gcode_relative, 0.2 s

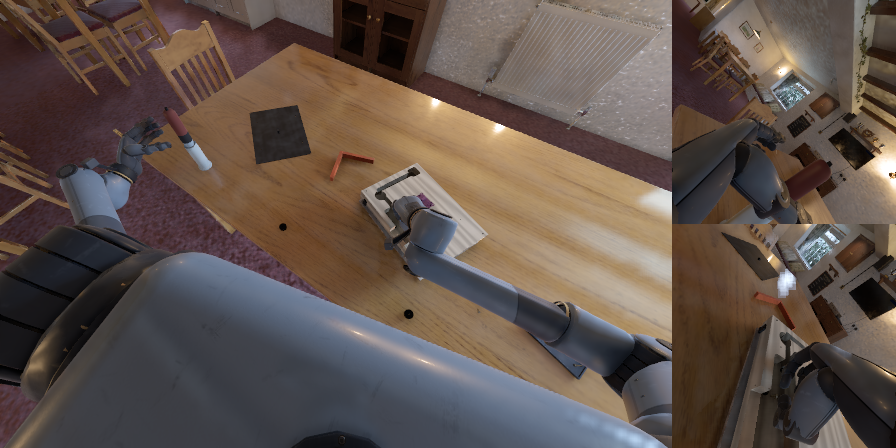R 477 -45 57, 16 -15 -98, 85 52 6, 0, tips 17 34 107, 25 58 109, 6 43 74, -13 41 66. L 437 711 173, 87 -49 2, -49 -87 -1, 96, tips 17 13 122, 29 -106 124, 6 -107 125, -18 -107 121. Base. Head 21 62. Camera 110 23 648, 44 17 -88, 36 -93 0

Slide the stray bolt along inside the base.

T1 G91 G1 X0.2 Y0.0 Z-5.7 A0.0 B0.0 C0.0 S0.0
